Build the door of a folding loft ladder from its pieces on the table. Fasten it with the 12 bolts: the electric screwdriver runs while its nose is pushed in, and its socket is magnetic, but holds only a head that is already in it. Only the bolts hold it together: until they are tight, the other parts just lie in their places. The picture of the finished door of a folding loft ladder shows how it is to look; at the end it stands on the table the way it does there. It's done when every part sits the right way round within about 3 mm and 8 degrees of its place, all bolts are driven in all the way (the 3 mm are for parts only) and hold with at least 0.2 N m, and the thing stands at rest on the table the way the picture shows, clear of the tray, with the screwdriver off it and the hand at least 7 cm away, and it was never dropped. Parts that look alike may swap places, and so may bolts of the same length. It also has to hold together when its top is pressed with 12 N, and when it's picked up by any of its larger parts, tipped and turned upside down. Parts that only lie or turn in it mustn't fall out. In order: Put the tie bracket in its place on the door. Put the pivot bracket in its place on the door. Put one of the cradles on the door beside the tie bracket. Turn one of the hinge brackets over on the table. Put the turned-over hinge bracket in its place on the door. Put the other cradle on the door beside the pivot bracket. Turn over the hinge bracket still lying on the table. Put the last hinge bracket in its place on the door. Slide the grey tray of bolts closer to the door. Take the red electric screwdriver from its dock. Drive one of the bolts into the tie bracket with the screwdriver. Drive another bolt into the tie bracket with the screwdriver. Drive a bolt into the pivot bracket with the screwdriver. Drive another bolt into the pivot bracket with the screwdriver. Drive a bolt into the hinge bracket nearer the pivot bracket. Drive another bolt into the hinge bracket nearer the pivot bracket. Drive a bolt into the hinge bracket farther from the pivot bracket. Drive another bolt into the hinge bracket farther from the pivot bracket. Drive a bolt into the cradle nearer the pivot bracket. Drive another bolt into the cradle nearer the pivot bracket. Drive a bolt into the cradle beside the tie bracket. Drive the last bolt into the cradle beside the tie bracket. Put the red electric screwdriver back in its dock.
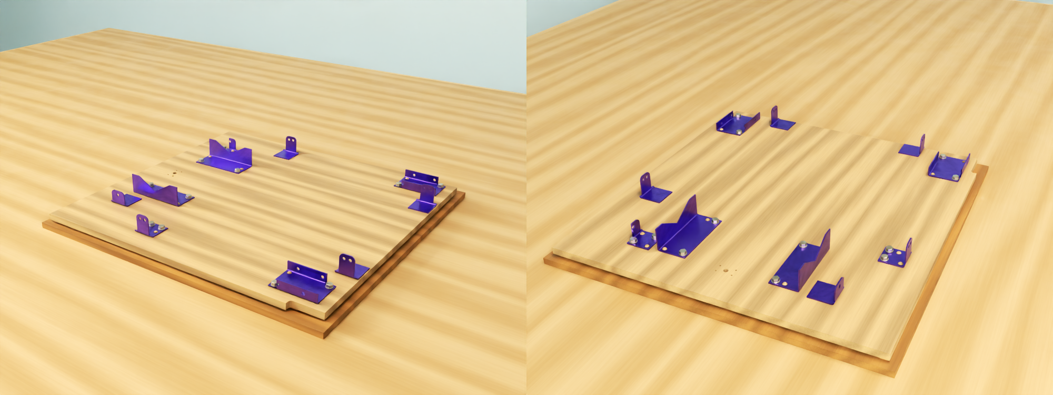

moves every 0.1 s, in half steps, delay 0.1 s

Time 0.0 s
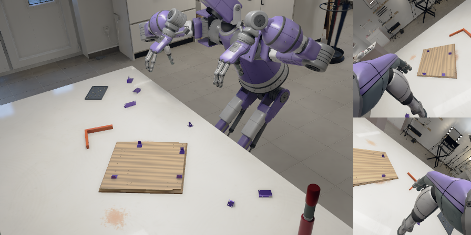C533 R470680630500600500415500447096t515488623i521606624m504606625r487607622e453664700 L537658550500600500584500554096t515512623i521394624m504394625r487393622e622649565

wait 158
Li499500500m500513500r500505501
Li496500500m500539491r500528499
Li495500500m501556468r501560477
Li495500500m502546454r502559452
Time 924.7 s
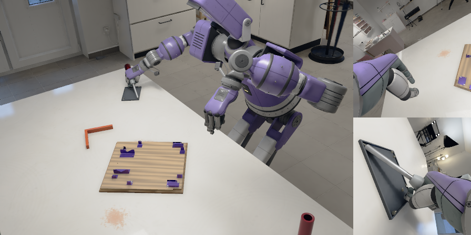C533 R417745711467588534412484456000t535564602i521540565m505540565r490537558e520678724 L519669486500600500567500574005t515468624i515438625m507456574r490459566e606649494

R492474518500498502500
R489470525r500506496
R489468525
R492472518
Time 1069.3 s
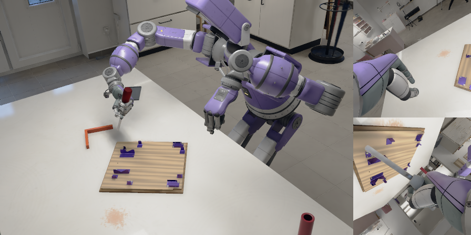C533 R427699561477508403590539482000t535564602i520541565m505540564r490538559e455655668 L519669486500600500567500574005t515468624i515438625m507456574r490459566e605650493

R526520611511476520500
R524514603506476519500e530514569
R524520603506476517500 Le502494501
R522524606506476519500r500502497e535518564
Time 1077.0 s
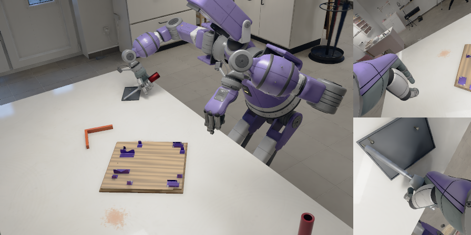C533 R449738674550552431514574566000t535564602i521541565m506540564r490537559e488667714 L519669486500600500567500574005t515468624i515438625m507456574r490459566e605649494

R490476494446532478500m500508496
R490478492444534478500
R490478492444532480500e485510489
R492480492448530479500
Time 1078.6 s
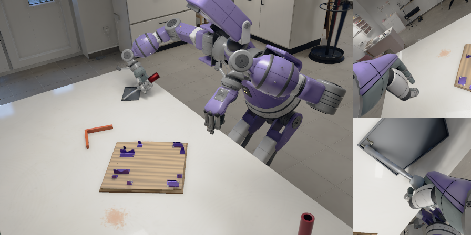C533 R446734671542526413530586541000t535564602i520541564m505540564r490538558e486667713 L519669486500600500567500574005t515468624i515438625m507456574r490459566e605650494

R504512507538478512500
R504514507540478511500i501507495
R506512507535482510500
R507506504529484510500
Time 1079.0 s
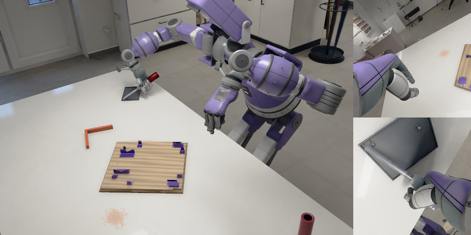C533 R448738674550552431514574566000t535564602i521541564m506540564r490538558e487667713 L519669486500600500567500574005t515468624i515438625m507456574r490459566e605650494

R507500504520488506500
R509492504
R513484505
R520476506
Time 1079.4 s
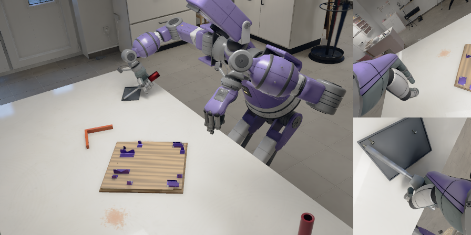C533 R450738675552561440507567574000t535564602i521541565m506540564r490538558e488667714 L519669486500600500567500574005t515468624i515438625m507456574r490459566e605650494

R525470509
R527470508i500507494
R520476508
Rm499507496
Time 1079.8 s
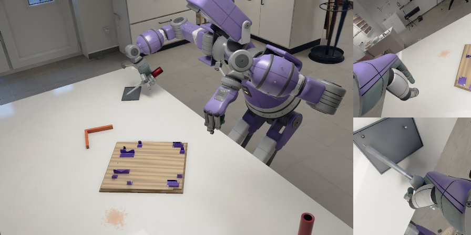C533 R454733676552561440507567574000t535564602i520541564m506540564r490538558e493667717 L519669486500600500567500574005t515468624i515438625m507456574r490459566e605650494

hold
hold
R500498500
hold
hold
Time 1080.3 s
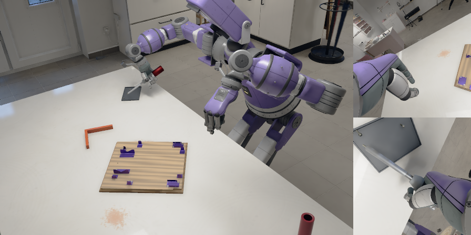C533 R455732677552561440507567574000t535564602i520541564m505540564r490538558e495667718 L519669486500600500567500574005t515468624i515438625m507456574r490459566e605650494

hold
hold
Ri501507494
Rm501507495
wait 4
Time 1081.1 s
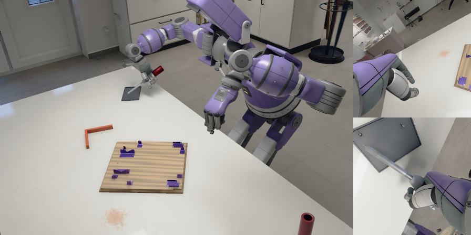C533 R455732677552561440507567574000t535564602i520541564m506540564r490538558e495667718 L519669486500600500567500574005t515468624i515438625m507456574r490459566e605650494

hold
hold
Rm499507496
Rr499502498
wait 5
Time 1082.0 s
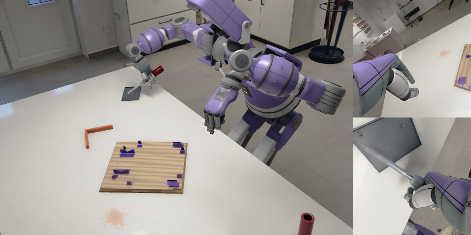C533 R455732677552561440507567574000t535564602i520541564m505540564r490538559e495667718 L519669486500600500567500574005t515468624i515438625m507456574r490459566e605650494

Rr500501498
hold
Rm501507496
Ri501506493
hold
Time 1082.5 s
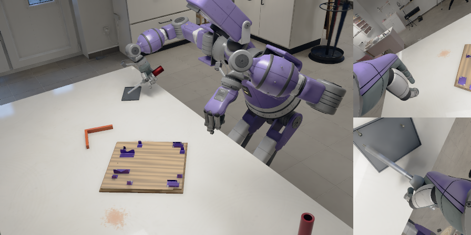C533 R455732677552561440507567574000t535564602i520541564m506540564r490538559e495667718 L519669486500600500567500574005t515468624i515438625m507456574r490459566e605650494

Rr500501497
hold
hold
Ri501507494
Rm499507496
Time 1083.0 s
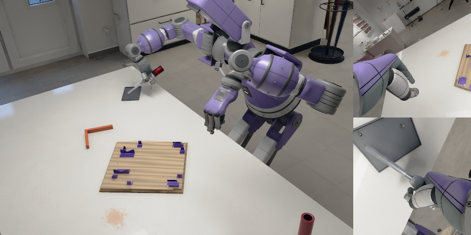C533 R455732677552561440507567574000t535564602i521541564m505540564r490537558e495667718 L519669486500600500567500574005t515468624i515438625m507456574r490459566e605650494

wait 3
Rr500502498
hold
hold
R500494492500502500500
R500488482501504498500
R501480461503508495500m500507496
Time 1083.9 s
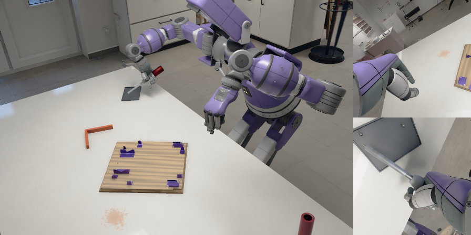C533 R455731676552560439508567574000t535564602i521541564m505540564r490538558e495667718 L519669486500600500567500574005t515468624i515438625m507456574r490459566e605650494

R501474440504514493500i500507494
R500470422504518489500
R497468406503522487500
R497466398503524485500
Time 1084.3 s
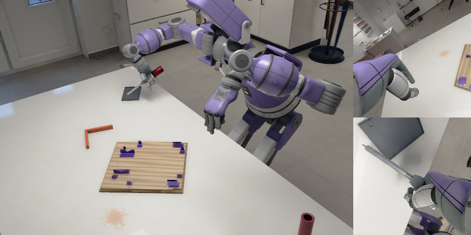C533 R455726662549558435520564574000t535564602i520541564m505540564r490538559e490666715 L519669486500600500567500574005t515468624i515438625m507456574r490459566e605650494

R496462394503526485500
R496464396501526485500
R494466395500526484500
R491468391500526484500m501507496
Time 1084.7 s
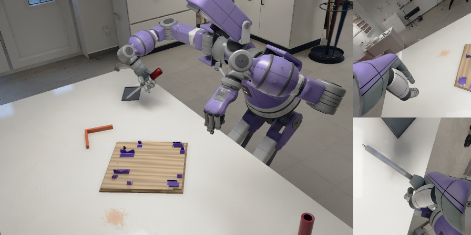C533 R454718640542554428541560569000t535564602i520541564m505540564r490538559e479664708 L519669486500600500567500574005t515468624i515438625m507456574r490459566e605650494

R489470392498526484500
R487470392498526484500
R486472394496528482500
R482474395496528482500i501507494
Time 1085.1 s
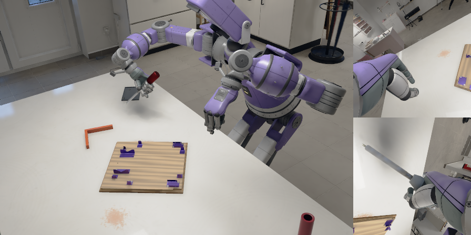C533 R452712617535549420559554560000t535564602i520541564m506540564r490538559e469663697 L519669486500600500567500574005t515468624i515438625m507456574r490459566e605650494

R478474396494530483500
R476474395494530485500m499507495
R474474395494530485500
R474476395492532483500
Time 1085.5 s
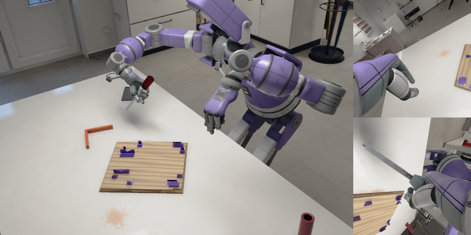C533 R447707594523543413577547544000t535564602i520541564m506540564r490538559e461664685 L519669486500600500567500574005t515468624i515438625m507456574r490459566e605650494

R474480395490532484500e477502446
R474482397490532484500
R474482395488534484500r499501497
R472486398488536484500m500507496
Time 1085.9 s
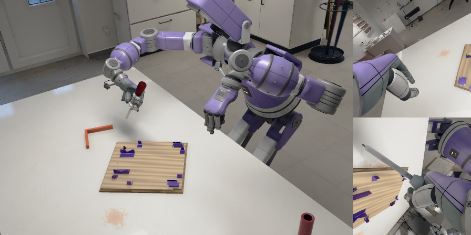C533 R442702572509535407589539523000t535564602i520541564m505540564r490538559e456665673 L519669486500600500567500574005t515468624i515438625m507456574r490459566e605650494

R470486396486538485500
R468490399484538485500e489516451
R468492397482540484500
R470496396480542486500r500501498
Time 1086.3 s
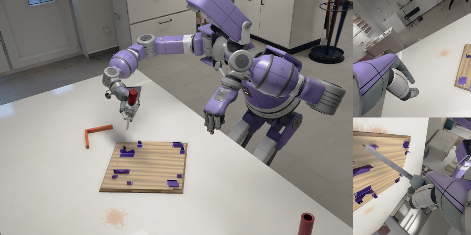C533 R435700550488525404596528495000t535564602i520541564m505540564r490537558e453668661 L519670486500600500567500574005t515468624i515438625m507456574r490459566e605650493

R471494392476544487500
R473502393475546487500
R477510401475546489500
R484520415480540492500
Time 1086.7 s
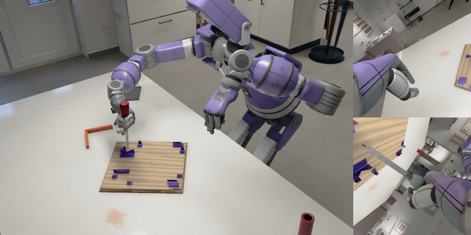C533 R429700528461513409592514463000t535564602i520541564m505540564r490537558e452676649 L519669486500600500567500574005t515468624i515438625m507456574r490459566e605651493

R489526435482534494500
R490528457487524497500
R493526477494514499500r500502498
R496518491496508501500
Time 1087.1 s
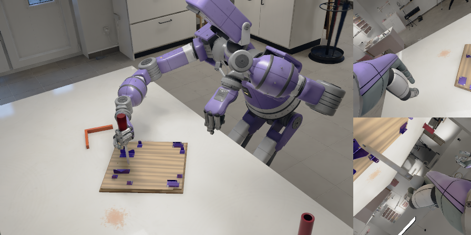C533 R426704516444505418583504444000t535564602i520541564m505540564r490537558e456688639 L519669486500600500567500574005t515468624i515438625m507456574r490459566e605651493

R497510497i501507494
hold
R500500500
R500500502501500498500
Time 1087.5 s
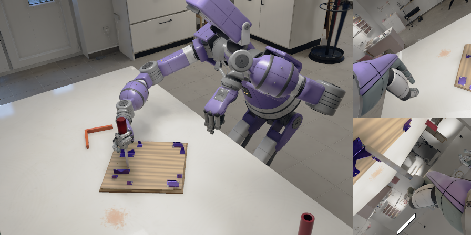C533 R426707515442503419581504442000t535564602i521541564m505540564r490538558e457692637 L519669486500600500567500574005t515468624i515438625m507456574r490459566e605651493

R500500502
hold
hold
Rm501507496
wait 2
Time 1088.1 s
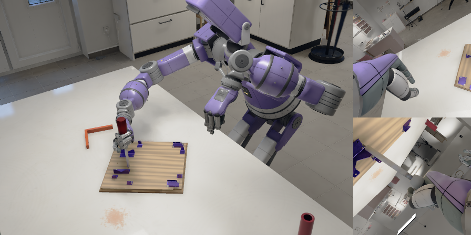C533 R426707515442504419581503442000t535564602i521541564m506540564r490538559e457692637 L519669486500600500567500574005t515468624i515438625m507456574r490459566e605651493

hold
hold
Rm499507496
hold
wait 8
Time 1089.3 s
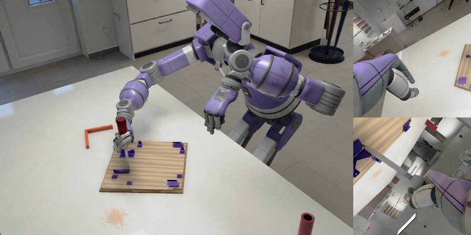C533 R426707515442504419581503442000t535564602i521541564m505540564r490538559e457692638 L519669486500600500567500574005t515468624i515438625m507456574r490459566e605651493

hold
hold
hold
Rm500507495
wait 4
R500500500i500507494
R500504500
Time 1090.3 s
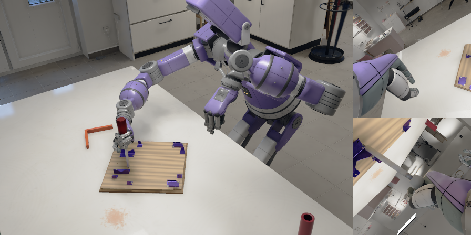C533 R426707515442504419581503442000t535564602i521541564m505540564r490538558e457692637 L519669486500600500567500574005t515468624i515438625m507456574r490459566e605651493

R500508502m500507496
R500508502
R499506502
hold
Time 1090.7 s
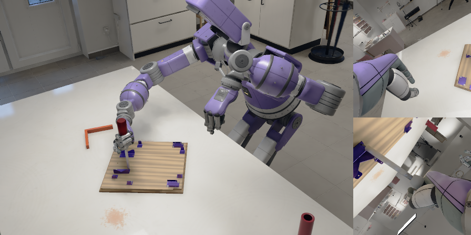C533 R426708515442504419581503442000t535564602i520541564m505540564r490538559e458693638 L519669486500600500567500574005t515468624i515438625m507456574r490459566e605651493

R500502500
R502502500
R502504500i501507494
R500504500
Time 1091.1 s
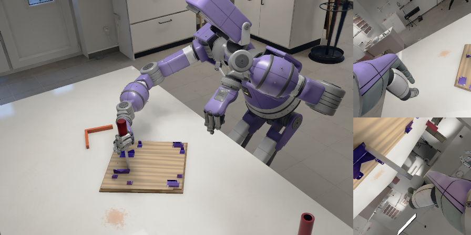C533 R426709515442504419581503442000t535564602i520541564m505540564r490538559e458694637 L519669486500600500567500574005t515468624i515438625m507456574r490459566e605651493

hold
hold
hold
hold
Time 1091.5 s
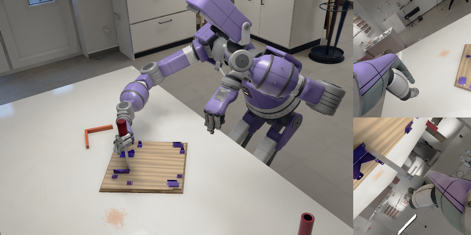C533 R426709515442505419581503442000t535564602i520541564m505540564r490538559e458694637 L519669486500600500567500574005t515468624i515438625m507456574r490459566e605651493

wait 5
Ri502507494
Rr499501497
R500504498
R499504494
R498504492
R501502494i500507494
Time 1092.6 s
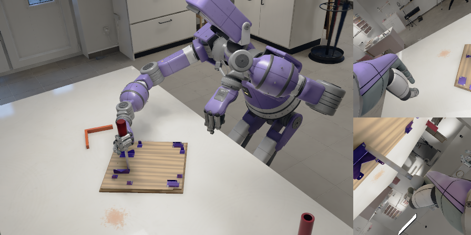C533 R426709515442505419581503442000t535564602i521541564m505540564r490537558e458693637 L519669486500600500567500574005t515468624i515438625m507456574r490459566e605651493

R501496496
Rr500502498
R501498504
R502498508
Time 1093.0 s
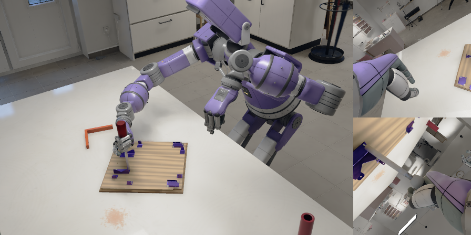C533 R426710514442505419581504442000t535564602i520541564m505540564r490538558e458694636 L519669486500600500567500574005t515468624i515438625m507456574r490459566e605651493

hold
hold
R500500500500500498500
hold
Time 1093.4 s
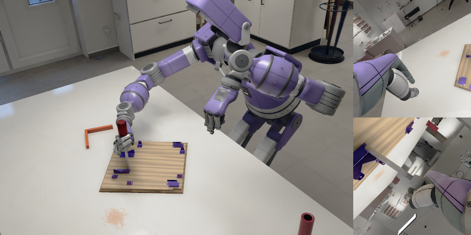C533 R426710515442504419581503442000t535564602i520541564m505540564r490538559e458694637 L519669486500600500567500574005t515468624i515438625m507456574r490459566e605651493

Rr500501497
hold
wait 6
R500502500
R500510500
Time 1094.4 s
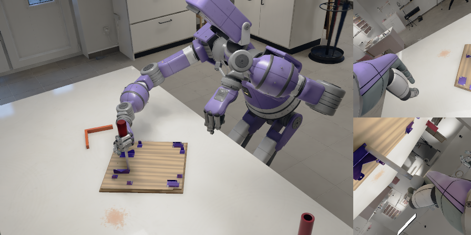C533 R426710515442504419581503442000t535564602i520541564m505540564r490538558e458695637 L519669486500600500567500574005t515468624i515438625m507456574r490459566e605651493

R502518500r500502498
R502526500
R500522500
R500516502
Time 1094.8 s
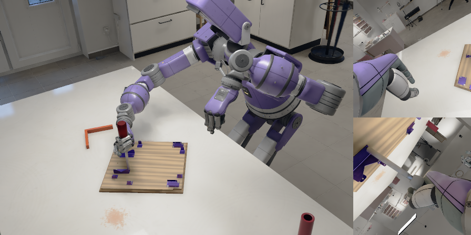C533 R426711515442504419581503442000t535564602i520541564m505540564r490538558e459696636 L519669486500600500567500574005t515468624i515438625m507456574r490459566e605651493

hold
hold
hold
hold
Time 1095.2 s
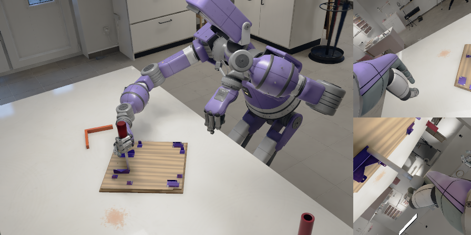C533 R426712515442505419581502442000t535564602i520541564m505540564r490538558e459695636 L519669486500600500567500574005t515468624i515438625m507456574r490459566e605651493

Rm501507496
R502512501
hold
R502514501
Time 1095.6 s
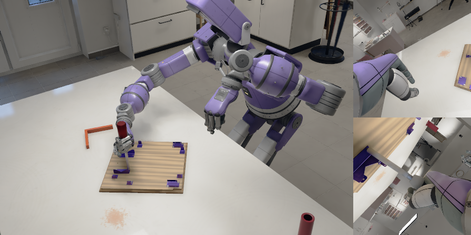C533 R426712515442505419581503442000t535564602i520541564m506540564r490538559e459695636 L519669486500600500567500574005t515468624i515438625m507456574r490459566e605651493

hold
Rr500501498
hold
hold
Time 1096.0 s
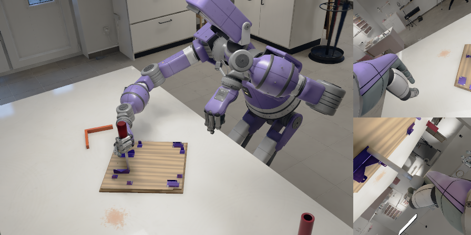C533 R426712515442505419581503442000t535564602i520541564m506540564r490538559e459695636 L519669486500600500567500574005t515468624i515438625m507456574r490459566e605651493

Rm500507495
hold
R502514500i502506494
hold
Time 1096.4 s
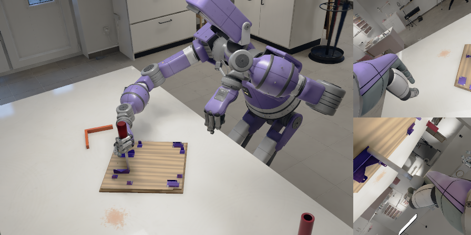C533 R426712515442505419581503442000t535564602i520541564m506540564r490538558e459695636 L519669486500600500567500574005t515468624i515438625m507456574r490459566e605651493

R500514502
hold
hold
Ri500507494m499507496
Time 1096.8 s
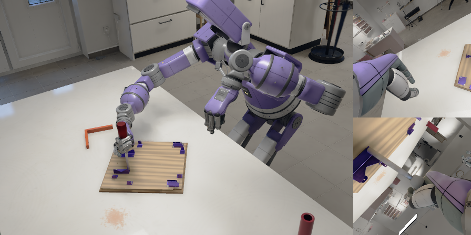C533 R426712515442505419581503442000t535564602i521541564m506540564r490538558e459695636 L519669486500600500567500574005t515468624i515438625m507456574r490459566e605651493

R502514501
hold
hold
hold
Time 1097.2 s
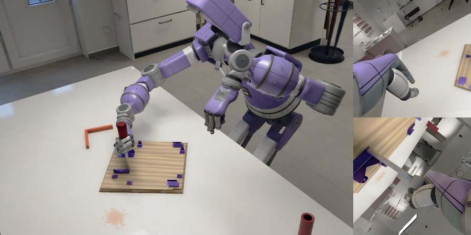C533 R426712515442505419581503442000t535564602i520541564m505540564r490538558e459696636 L519669486500600500567500574005t515468624i515438625m507456574r490459566e605651493

hold
Rm501507496
hold
R500514500r500501497
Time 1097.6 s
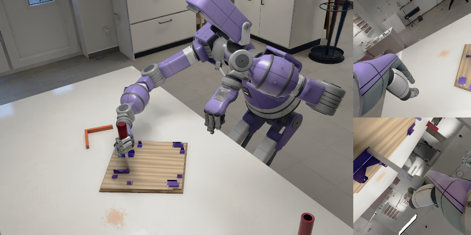C533 R426712515442505418582503442000t535564602i520541565m505541565r490538559e459696636 L519669486500600500567500574005t515468624i515438625m507456574r490459566e605651493

hold
hold
hold
hold
